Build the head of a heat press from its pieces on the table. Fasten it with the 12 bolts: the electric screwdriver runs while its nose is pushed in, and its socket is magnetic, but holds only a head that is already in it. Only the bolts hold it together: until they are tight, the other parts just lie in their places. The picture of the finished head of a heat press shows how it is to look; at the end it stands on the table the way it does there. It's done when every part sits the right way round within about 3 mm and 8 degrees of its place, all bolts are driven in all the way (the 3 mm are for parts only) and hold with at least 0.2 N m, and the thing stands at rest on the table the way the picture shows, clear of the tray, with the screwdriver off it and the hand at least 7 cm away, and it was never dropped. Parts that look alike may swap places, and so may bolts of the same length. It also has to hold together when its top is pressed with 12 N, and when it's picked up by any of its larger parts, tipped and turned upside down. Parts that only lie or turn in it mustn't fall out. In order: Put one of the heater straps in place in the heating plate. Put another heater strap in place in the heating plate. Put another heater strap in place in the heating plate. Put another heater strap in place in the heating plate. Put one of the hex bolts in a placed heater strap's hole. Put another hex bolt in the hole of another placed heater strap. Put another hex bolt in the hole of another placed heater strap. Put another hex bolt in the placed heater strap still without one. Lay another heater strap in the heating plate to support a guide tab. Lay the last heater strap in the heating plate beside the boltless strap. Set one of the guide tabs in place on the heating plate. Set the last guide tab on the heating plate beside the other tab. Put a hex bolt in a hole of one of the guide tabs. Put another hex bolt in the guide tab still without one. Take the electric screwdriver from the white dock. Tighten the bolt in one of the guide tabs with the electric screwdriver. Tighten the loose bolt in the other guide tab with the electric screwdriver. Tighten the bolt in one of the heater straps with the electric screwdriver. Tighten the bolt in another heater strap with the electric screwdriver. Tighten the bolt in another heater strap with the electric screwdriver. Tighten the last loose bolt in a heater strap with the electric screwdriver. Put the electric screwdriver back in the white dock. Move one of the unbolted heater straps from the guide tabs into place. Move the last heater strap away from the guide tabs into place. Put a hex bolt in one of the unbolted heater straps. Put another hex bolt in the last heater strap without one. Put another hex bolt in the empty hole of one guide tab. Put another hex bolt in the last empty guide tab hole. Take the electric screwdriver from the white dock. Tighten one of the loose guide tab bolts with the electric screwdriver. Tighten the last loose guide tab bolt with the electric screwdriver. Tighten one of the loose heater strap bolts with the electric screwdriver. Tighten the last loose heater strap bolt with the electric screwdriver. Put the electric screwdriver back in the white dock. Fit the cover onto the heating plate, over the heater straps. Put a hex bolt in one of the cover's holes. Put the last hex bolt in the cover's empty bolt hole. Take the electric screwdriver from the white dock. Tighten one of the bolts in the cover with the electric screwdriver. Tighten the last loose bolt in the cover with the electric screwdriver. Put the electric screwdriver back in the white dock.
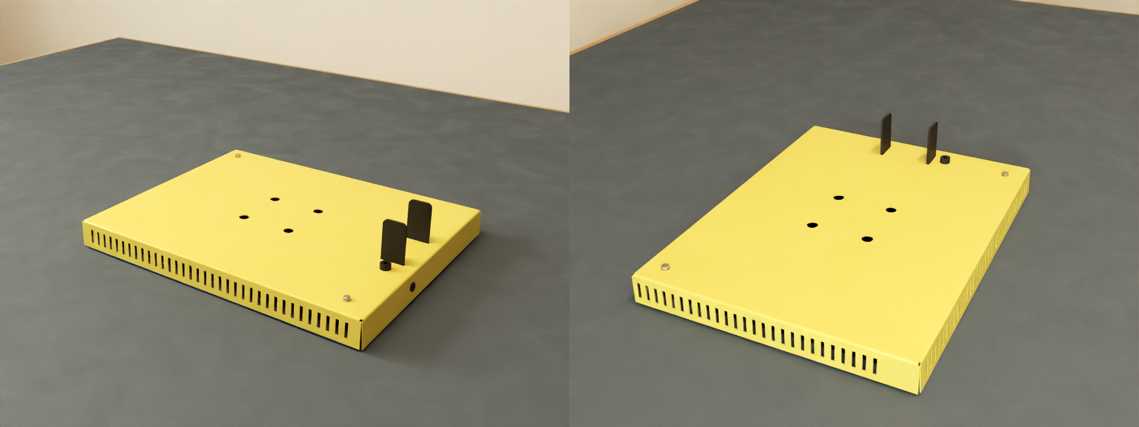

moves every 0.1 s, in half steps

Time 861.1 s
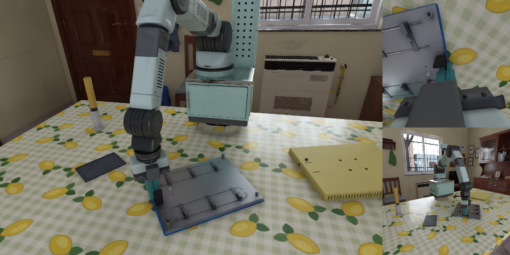C528 R471623390500600499407500463005e487497432

R500502500
R500504500
R500504500
hold
R500502500
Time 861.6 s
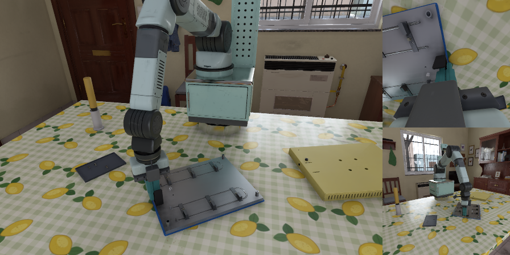C528 R471624390500600500407500463005e487497432

hold
hold
hold
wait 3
R500502500
hold
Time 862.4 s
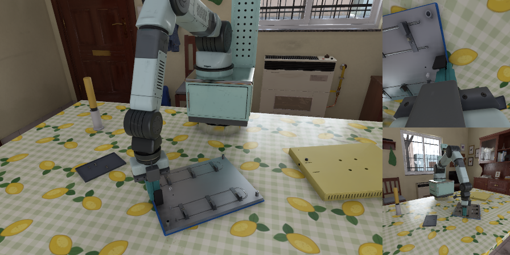C528 R471624390500600500407500463005e487497432

hold
hold
hold
hold
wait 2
R500502500500500500514
